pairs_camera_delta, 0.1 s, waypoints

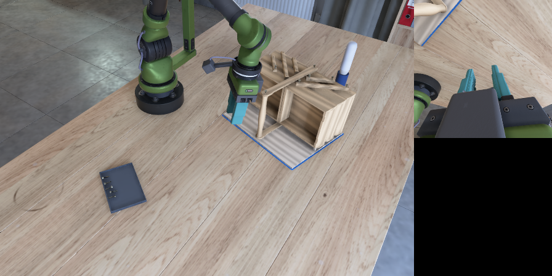R 71 -62 906, -14 73 67, 19 68 -71, 34. Camera 1533, 1 -72 -69

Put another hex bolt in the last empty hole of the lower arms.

position x=-73 y=+58 z=-13 rotation rx=-2.6 ry=-9.3 rz=+7.0
